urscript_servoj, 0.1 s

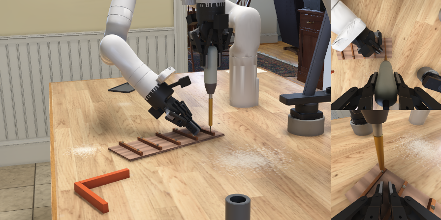R joints 5 59 -23 97 -19 58 142, 321 -50 32, -64 37 -68, 50 87 0, 10. L joints 43 22 -23 98 10 62 1, 271 -31 222, 0 0 -100, -94 -35 0, 36. Camera 678 1230 450, -21 -94 -27, -97 22 -3
servoj([0.0925, 1.0296, -0.4084, 1.7002, -0.3366, 1.0177, 2.4713]) # right
rq_move(225) # right
servoj([0.7427, 0.3766, -0.4074, 1.7184, 0.1690, 1.0792, 0.0143]) # left
rq_move(149) # left

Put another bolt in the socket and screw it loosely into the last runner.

servoj([0.0946, 1.0349, -0.4042, 1.7023, -0.3337, 1.0069, 2.4718]) # right
servoj([0.7440, 0.3785, -0.4072, 1.7161, 0.1697, 1.0781, 0.0130]) # left
rq_move(178) # left
